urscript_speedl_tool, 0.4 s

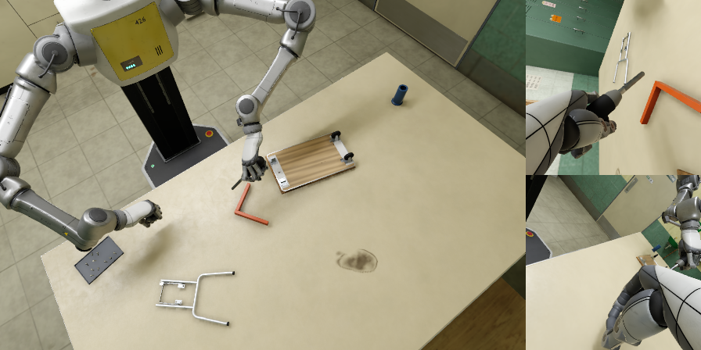R -438 1080 406, 20 98 -5, 68 -10 72, 0, tips 19 44 122, 20 57 124, 7 47 74, -11 44 66. L -38 985 535, 54 76 -35, 47 7 88, 0, tips 25 -81 121, 25 -85 103, 5 -58 90, -12 -46 81. Base. Camera 1894, -4 88 47, 100 5 0

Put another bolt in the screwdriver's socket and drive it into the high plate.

speedl(in_tool([-0.075, 0.185, 0.025, -0.17, -0.19, -1.04]), a=5) # right
rq_move(255) # right
set_thumb([0.000, 0.000, 0.000]) # right
set_index([0.000, 0.000, 0.000]) # right
set_middle([0.000, 0.000, 0.000]) # right
set_ring([0.000, 0.000, 0.000]) # right
speedl(in_tool([0.127, -0.110, -0.022, -0.05, 0.77, -0.10]), a=5) # left
rq_move(255) # left
set_thumb([0.000, 0.000, 0.000]) # left
set_index([0.000, 0.000, 0.000]) # left
set_middle([0.000, 0.000, 0.000]) # left
set_ring([0.000, 0.000, 0.000]) # left
set_base([0.000, 0.000, 0.000])
